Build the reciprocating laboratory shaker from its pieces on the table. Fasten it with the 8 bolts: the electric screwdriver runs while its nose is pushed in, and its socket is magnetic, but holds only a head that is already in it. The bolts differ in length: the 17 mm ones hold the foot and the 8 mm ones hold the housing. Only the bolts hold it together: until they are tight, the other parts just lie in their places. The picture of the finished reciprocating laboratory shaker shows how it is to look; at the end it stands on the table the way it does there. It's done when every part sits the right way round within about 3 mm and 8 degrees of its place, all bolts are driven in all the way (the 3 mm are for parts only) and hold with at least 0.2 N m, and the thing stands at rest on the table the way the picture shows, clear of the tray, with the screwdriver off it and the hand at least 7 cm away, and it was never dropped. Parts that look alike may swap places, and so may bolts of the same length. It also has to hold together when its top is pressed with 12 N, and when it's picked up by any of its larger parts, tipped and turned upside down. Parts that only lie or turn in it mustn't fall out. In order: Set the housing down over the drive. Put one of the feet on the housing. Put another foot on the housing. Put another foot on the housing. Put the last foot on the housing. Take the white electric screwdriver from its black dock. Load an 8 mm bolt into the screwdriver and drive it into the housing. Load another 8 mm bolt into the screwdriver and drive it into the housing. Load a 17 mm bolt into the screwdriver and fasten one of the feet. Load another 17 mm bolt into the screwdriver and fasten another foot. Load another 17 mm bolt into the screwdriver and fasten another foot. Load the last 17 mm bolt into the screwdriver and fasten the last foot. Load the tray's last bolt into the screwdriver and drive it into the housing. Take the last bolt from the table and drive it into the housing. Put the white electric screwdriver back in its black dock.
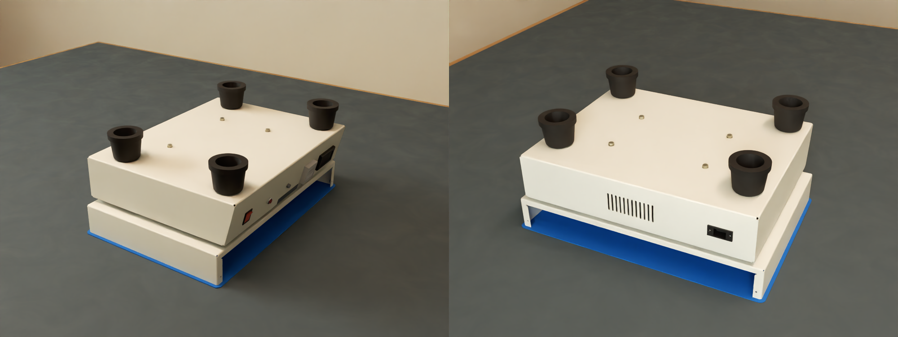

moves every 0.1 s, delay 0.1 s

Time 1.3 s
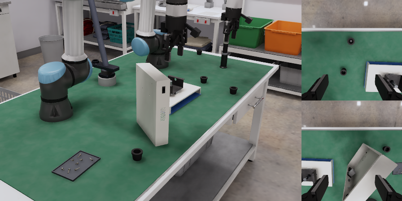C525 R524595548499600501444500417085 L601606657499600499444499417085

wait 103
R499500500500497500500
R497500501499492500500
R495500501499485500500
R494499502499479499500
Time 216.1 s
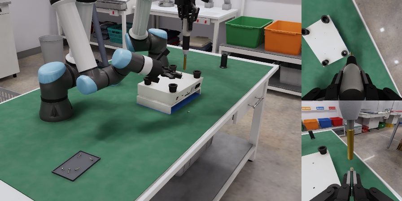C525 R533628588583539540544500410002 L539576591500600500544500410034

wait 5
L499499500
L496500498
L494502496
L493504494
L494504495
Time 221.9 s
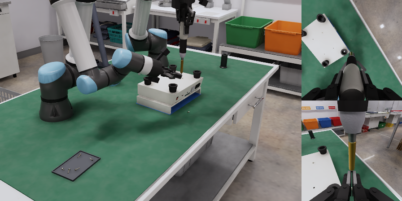C525 R533628588582540540544500410002 L536579589500600500534500406034

L499501502501510500500
L498501500501510500500
L498501499501510500500
L498501498501509501500
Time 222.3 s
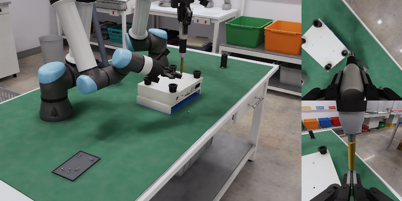C525 R533628588582540540544500410002 L536579589500600499520499402034

L500500498501509501500
L501500498500510501500
L502501499500510501500
L503500501500509501500
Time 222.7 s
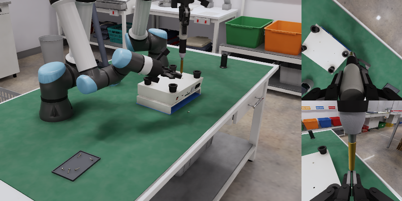C525 R533628588582540540544500410002 L536579589500600500505500400034

L503500502500509500500
L501500503500510499500
L499500503500510499500
L497500503501509499500
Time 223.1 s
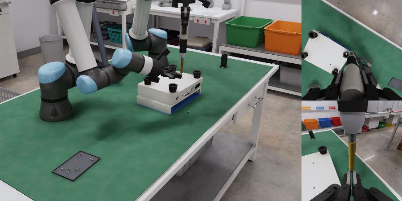C525 R533628588582540540544500410001 L536579589499600499490499400034

L497500501501506500500
L499499499501499500500
L501500498501488501500
L501501499501471501500
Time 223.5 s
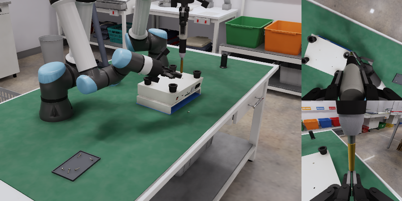C525 R533627588583539540544500410002 L536579590500600499483499401034

L500501500500459500500
L499500500500455500500
L500500500500455500500
L500500500500454500500
